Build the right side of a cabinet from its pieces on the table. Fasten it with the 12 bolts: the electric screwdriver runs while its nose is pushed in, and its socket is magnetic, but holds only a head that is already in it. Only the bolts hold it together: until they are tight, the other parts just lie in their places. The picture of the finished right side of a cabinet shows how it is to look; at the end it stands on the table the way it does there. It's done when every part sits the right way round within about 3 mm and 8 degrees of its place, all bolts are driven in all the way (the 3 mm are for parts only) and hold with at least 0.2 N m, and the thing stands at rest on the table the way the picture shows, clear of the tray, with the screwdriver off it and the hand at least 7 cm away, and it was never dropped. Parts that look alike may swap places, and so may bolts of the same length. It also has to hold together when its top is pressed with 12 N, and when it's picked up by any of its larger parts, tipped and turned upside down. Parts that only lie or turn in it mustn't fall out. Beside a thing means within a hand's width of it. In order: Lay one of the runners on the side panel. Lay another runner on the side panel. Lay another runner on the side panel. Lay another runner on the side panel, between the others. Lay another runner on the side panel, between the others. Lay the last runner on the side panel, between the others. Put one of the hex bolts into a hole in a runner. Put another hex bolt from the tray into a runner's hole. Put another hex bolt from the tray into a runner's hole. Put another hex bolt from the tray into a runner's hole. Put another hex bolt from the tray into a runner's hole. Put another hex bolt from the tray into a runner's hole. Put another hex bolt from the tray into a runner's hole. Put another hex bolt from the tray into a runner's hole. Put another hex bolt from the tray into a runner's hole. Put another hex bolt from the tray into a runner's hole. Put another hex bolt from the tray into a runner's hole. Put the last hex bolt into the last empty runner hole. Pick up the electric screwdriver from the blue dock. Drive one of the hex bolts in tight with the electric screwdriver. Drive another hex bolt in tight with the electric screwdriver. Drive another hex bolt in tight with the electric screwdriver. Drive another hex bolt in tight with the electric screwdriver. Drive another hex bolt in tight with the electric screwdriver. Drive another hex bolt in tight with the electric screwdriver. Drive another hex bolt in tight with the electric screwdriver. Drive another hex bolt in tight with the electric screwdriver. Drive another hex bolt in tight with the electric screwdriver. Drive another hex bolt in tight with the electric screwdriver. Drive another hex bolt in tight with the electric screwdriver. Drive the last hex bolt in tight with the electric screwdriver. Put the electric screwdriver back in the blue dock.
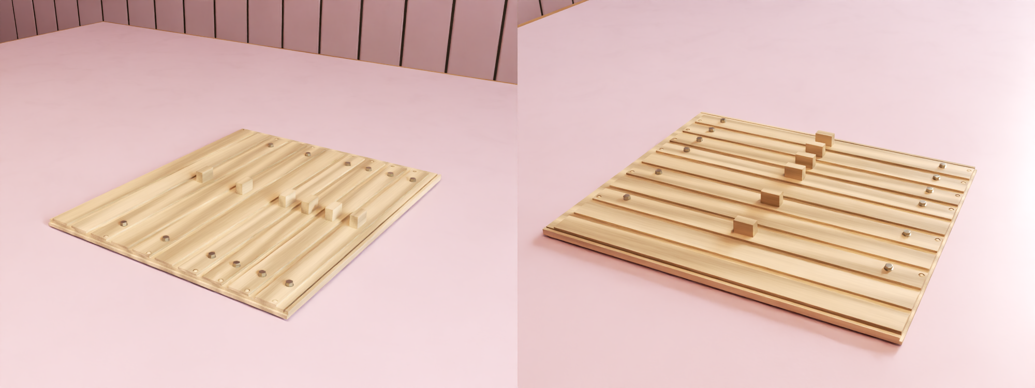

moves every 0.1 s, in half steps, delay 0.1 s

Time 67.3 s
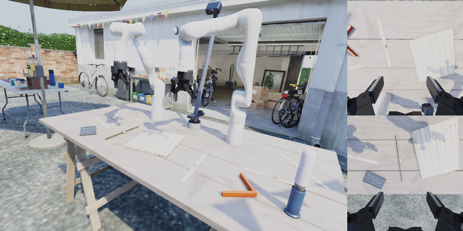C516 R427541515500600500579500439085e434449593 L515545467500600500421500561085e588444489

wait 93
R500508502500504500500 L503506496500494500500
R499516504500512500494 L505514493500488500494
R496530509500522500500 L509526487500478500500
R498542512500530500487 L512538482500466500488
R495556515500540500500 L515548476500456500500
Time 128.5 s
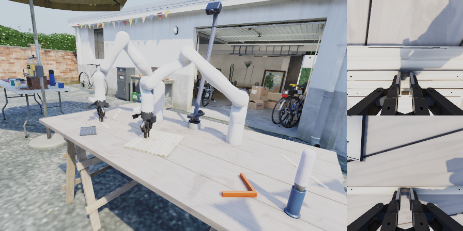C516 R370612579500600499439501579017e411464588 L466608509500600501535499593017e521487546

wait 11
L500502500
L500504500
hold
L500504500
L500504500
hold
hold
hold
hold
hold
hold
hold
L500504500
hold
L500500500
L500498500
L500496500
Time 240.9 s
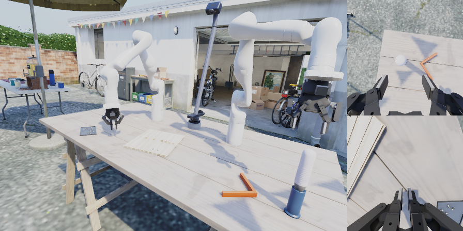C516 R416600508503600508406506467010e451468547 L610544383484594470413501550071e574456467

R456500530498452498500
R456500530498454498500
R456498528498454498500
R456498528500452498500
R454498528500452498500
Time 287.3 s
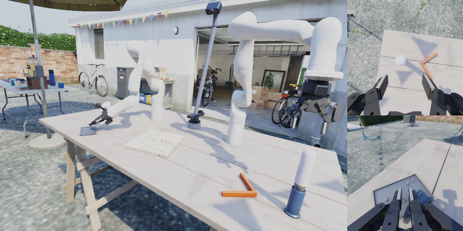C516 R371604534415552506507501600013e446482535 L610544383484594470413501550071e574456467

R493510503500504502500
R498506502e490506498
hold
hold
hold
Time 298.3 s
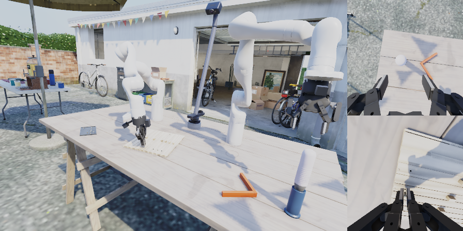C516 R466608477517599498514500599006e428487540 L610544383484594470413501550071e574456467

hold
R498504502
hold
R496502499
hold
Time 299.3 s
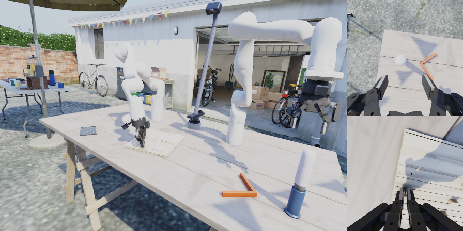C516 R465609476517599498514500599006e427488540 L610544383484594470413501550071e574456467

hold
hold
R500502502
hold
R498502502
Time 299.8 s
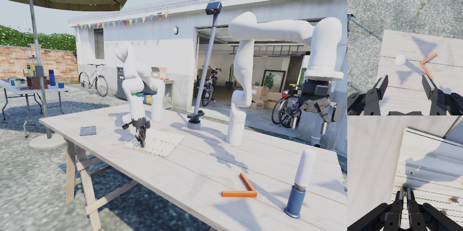C516 R465609476517599498514500599006e427488540 L610544383484594470413501550071e574456467

hold
R498500498
hold
R500502498
hold
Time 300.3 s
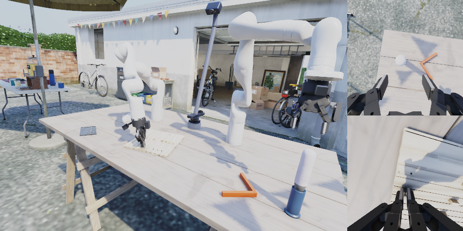C516 R465610476517599498514500599006e427488539 L610544383484594470413501550071e574456467

hold
hold
hold
hold
hold
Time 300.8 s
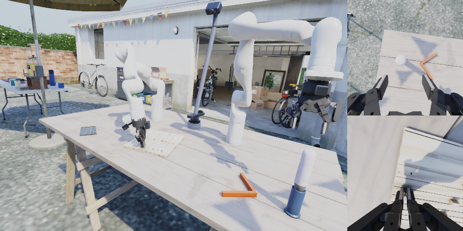C516 R465610476517599498514500599006e427489539 L610544383484594470413501550071e574456467

hold
hold
hold
hold
hold
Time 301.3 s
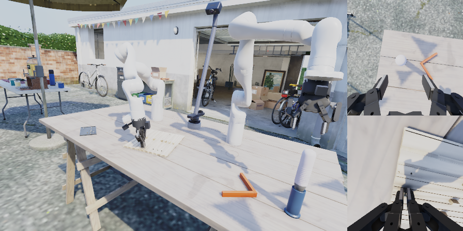C516 R465610476517599498514500599006e427489539 L610544383484594470413501550071e574456467

hold
hold
hold
hold
hold
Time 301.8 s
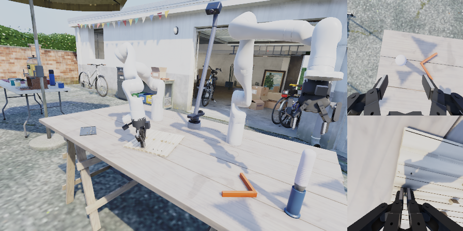C516 R465610476517599498514500599006e427489539 L610544383484594470413501550071e574456467

hold
hold
hold
hold
hold
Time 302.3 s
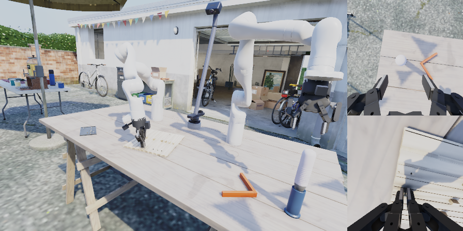C516 R465610476517599498514500599006e427489539 L610544383484594470413501550071e574456467

R500500500
R500502500500500500514
R500502500500500500507
hold
hold
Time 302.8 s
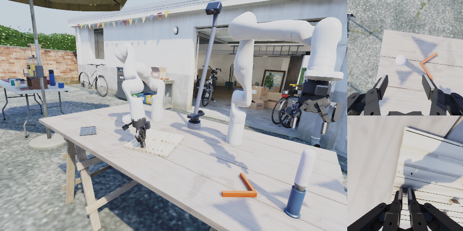C516 R465610476517599498514500599014e427489539 L610544383484594470413501550071e574456467

R500500502
R500496502
R500488500
R498478502500500502500
R493472505e512476510
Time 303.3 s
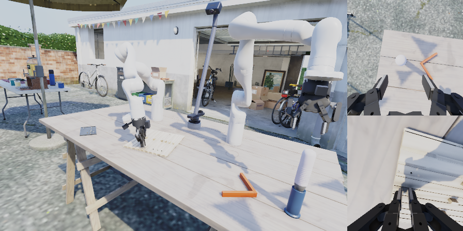C516 R465609476517599498514500599013e427488540 L610544383484594470413501550071e574456467

R479472514502502509500
R463476525503506515500
R443486542504508523500
R424494557507510530500
R415498563508512534500
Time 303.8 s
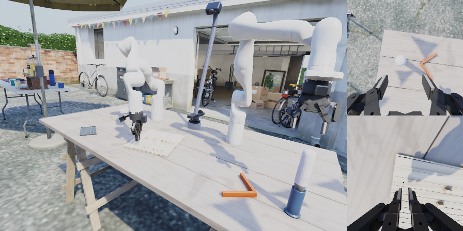C516 R455603483503600499518500598013e431479544 L610544383484594470413501550071e574456467

R410498564509512536500
R408500566509512536500
R410500568512512535500
R410500568512514535500e540486493
R410500566511514537500
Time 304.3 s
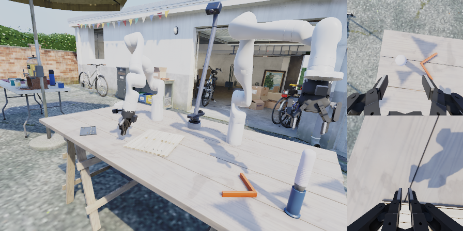C516 R431603500473596508530500596013e439471548 L610544383484594470413501550071e574456467

R408502568513512537500
R406500568516512536500
R408502568516512536500
R410502568516512536500
R412500569518514534500
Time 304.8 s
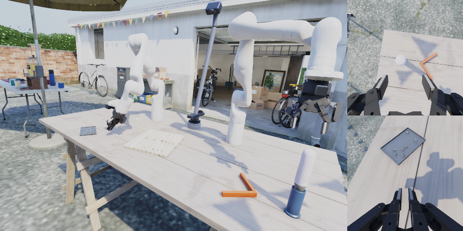C516 R406602517446581523540501591013e446472544 L610544383484594470413501550071e574456467

R412498567518514534500
R412502565518512534500
R417506562519510530500
R433510550516508525500
R450512537512508521500
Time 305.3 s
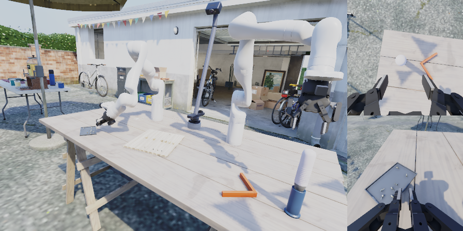C516 R383602534430558541551501586013e447483534 L610544383484594470413501550071e574456467

R471516523508504512500
R486514512
R495508503502500502500
hold
hold
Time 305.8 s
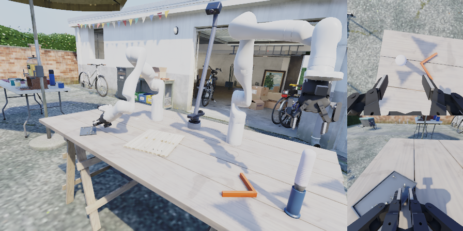C516 R377605538427551545553501585013e446491529 L610544383484594470413501550071e574456467

hold
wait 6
R496502501
R491506504
R482512511
R475518516
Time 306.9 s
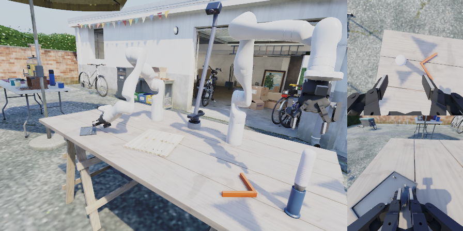C516 R376606539427551545553501585013e445492529 L610544383484594470413501550071e574456467

R474520517500502500500
R477518514
R482512509
R488510508
R493508505
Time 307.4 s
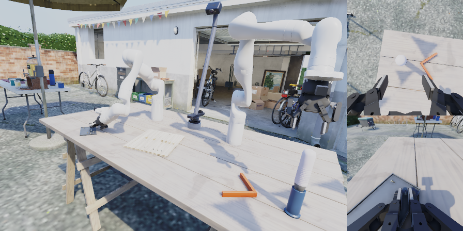C516 R370610542427551546554501584013e441496528 L610544383484594470413501550071e574456467

hold
hold
R500502502500500500493
R500502500500500500487
R500498500
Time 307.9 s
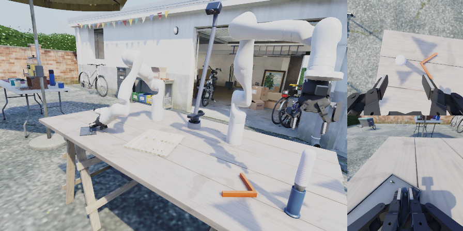C516 R369611542427551546554501584007e441496528 L610544383484594470413501550071e574456467

R500502500
hold
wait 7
R502498498
R507494495
R517486487498498498500
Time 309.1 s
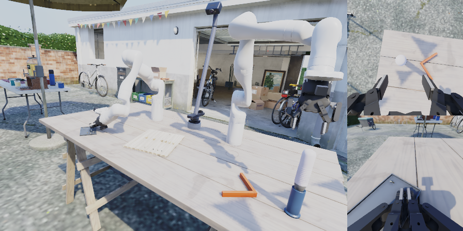C516 R370611542427551546554501584006e441496528 L610544383484594470413501550071e574456467

R528480479497498495500
R547478468494496491500
R565482457490496486500
R579486448489494482500e530452522
R586490443488492479500
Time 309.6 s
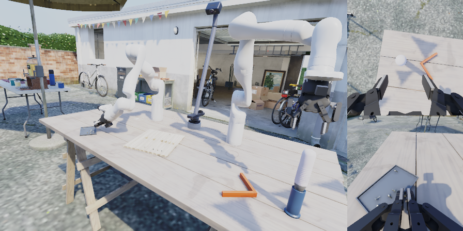C516 R382606535430559541551501586006e445488532 L610544383484594470413501550071e574456467

R591492440486490477500
R593494440486492475500
R593496440488492475500
R591496438488492475500
R593494438488492475500
